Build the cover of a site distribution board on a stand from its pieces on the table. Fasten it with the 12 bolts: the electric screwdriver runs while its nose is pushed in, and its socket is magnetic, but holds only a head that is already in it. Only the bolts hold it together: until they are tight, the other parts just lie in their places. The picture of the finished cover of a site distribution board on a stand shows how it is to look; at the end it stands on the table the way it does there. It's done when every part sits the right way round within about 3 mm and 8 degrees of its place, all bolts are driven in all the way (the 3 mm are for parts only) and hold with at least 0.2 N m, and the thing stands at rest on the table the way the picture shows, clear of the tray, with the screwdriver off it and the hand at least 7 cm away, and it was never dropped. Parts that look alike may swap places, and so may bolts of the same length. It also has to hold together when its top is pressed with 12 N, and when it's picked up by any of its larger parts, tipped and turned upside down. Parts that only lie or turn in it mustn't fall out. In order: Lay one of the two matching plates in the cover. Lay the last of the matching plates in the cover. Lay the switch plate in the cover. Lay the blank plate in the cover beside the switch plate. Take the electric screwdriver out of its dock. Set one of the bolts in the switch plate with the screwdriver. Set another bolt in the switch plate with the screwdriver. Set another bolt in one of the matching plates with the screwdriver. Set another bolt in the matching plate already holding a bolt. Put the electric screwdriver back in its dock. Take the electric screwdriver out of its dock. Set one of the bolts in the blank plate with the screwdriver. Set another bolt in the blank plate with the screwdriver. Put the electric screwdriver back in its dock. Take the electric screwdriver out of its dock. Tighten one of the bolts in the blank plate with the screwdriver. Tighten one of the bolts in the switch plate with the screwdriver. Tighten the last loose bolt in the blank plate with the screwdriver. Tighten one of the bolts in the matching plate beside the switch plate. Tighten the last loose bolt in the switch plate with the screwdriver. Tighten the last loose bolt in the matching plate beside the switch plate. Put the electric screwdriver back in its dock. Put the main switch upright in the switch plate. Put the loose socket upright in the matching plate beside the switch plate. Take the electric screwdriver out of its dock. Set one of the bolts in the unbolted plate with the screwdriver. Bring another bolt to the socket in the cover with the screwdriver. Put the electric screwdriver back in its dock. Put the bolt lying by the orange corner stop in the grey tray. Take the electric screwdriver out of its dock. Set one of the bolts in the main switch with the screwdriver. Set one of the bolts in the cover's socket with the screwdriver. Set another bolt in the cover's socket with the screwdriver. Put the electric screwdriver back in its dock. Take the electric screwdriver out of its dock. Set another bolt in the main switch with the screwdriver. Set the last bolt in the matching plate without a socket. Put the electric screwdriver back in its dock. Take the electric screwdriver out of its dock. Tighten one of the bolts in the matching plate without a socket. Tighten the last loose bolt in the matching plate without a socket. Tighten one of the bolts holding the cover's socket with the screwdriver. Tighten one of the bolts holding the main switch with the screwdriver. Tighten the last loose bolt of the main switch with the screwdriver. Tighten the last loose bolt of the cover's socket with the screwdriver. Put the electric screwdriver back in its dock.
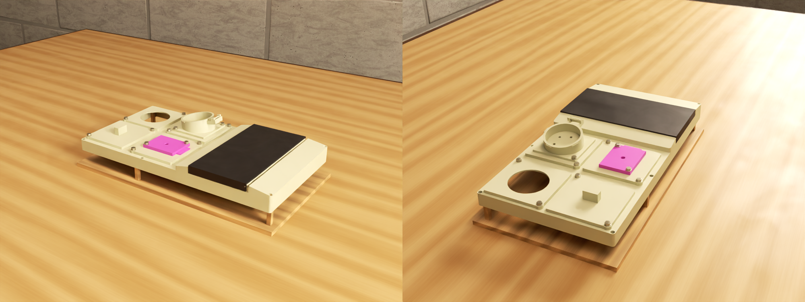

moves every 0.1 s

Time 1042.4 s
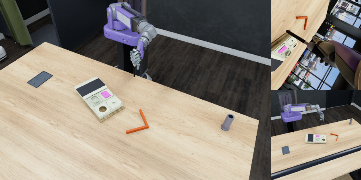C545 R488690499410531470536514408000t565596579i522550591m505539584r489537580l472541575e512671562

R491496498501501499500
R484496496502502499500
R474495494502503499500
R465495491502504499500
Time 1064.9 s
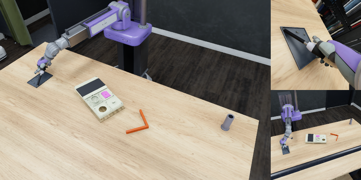C545 R342751545503599512400502508000t565596579i522547588m505537583r489536579l472540574e385698560

R509512496494507501500
R507511496495505501500i500498496m500499495r500499496
R504509497496503501500
R502507498497501501500
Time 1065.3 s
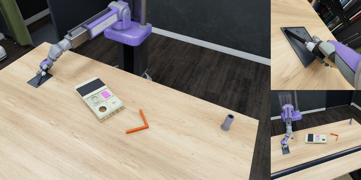C545 R345754544501600502401501515000t564596579i521546588m505537583r489535579l472540574e388702562

R500505499499500500500
R500504499500500500500
R500504498500500500500m500499495
R500503498500500500500i500498496
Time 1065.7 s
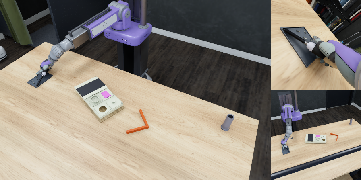C545 R345756544500600498401500515000t564597578i521546588m505537583r489535579l472540574e389703564

R500502498501499499500
hold
R501500498503499499500
hold
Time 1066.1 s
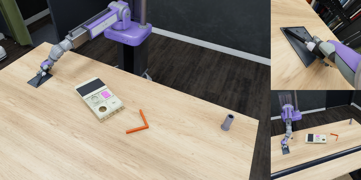C545 R345756544500600498401500515000t564597578i521546588m505537583r489535579l472540574e389704564

hold
R500501498
hold
R500498499503499499500
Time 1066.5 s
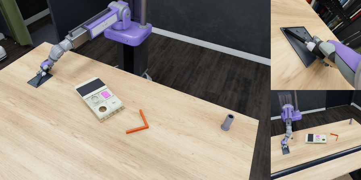C545 R345756544500600498401500516000t564597578i521546588m505537583r489535579l472540574e389704564

R499494501504499499500
R499491502505499499500
R499489502506499498500
R498488503506498498500
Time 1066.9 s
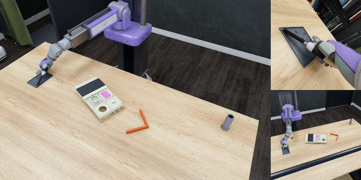C545 R345753545502600505401501515000t565596579i521546588m505537583r489535579l472540574e388701563

R497488505505498499500
R496485507507496498500
R494480507510494498500
R495479505509495498500
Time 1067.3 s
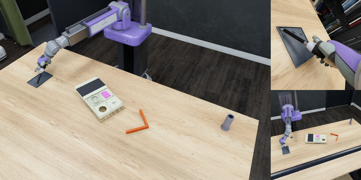C545 R342746548504599516400502508000t565596579i521546588m505537583r489535579l472540574e386695561

R497483504506497498500
R499490503504498499500
hold
hold
hold
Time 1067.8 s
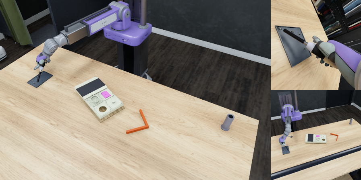C545 R342743549505598521400504506000t565596579i521546588m505537583r489535579l472540574e384692560

hold
hold
R500498501499500500500
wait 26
R499501501500499500500
